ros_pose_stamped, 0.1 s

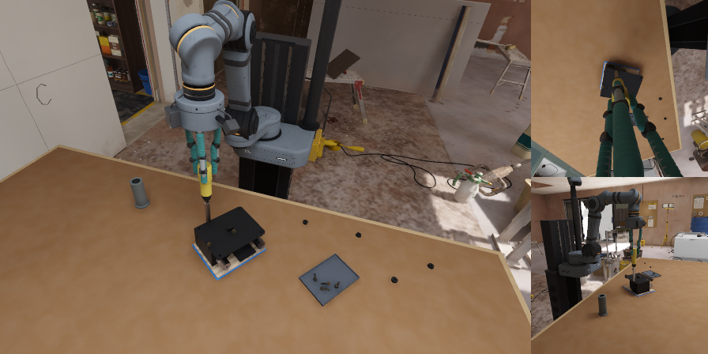R 501 -32 267, 0 0 -100, -94 -34 0, 34. Base. Camera 999 224 704, -76 -16 -63, -26 96 8
pose: {position: {x: 0.5013, y: -0.0318, z: 0.2675}, orientation: {x: 0.820, y: -0.572, z: 0.002, w: 0.001}}
gripper: {position: 0.0341}
base: {forward: 0.0000, left: 0.0000, turn_left: 0.000}

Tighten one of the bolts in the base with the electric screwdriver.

pose: {position: {x: 0.5013, y: -0.0318, z: 0.2675}, orientation: {x: 0.820, y: -0.572, z: 0.002, w: 0.002}}
gripper: {position: 0.0000}
base: {forward: 0.0000, left: -0.0001, turn_left: 0.000}
